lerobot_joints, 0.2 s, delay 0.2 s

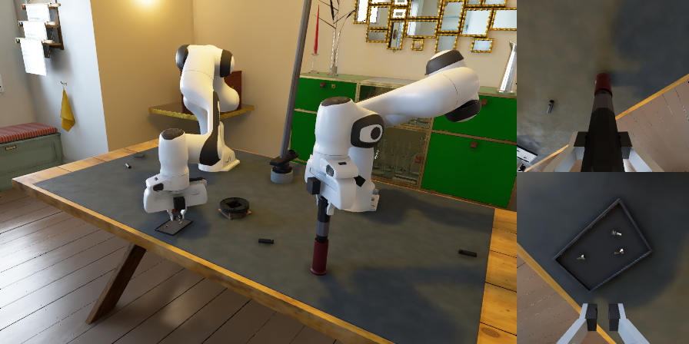R joints 39 40 -10 104 10 37 -35, 622 -41 61, 0 0 -100, -85 52 0, 12. L joints 85 -60 -87 133 -66 72 -183, 543 437 204, 1 0 -100, 61 79 1, 32. Camera 1394 772 633, -79 -51 -35, -55 83 3
{"right_j1.pos": 38.7, "right_j2.pos": 39.5, "right_j3.pos": -9.5, "right_j4.pos": 104.2, "right_j5.pos": 10.0, "right_j6.pos": 37.1, "right_j7.pos": -35.4, "right_grip.pos": 15, "left_j1.pos": 84.6, "left_j2.pos": -59.9, "left_j3.pos": -86.9, "left_j4.pos": 133.1, "left_j5.pos": -65.8, "left_j6.pos": 71.8, "left_j7.pos": -182.9, "left_grip.pos": 40}

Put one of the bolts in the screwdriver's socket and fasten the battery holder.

{"right_j1.pos": 44.6, "right_j2.pos": 37.5, "right_j3.pos": -15.8, "right_j4.pos": 108.7, "right_j5.pos": 16.6, "right_j6.pos": 36.0, "right_j7.pos": -13.5, "right_grip.pos": 19, "left_j1.pos": 84.7, "left_j2.pos": -60.0, "left_j3.pos": -86.9, "left_j4.pos": 132.9, "left_j5.pos": -65.3, "left_j6.pos": 72.1, "left_j7.pos": -183.2, "left_grip.pos": 1}
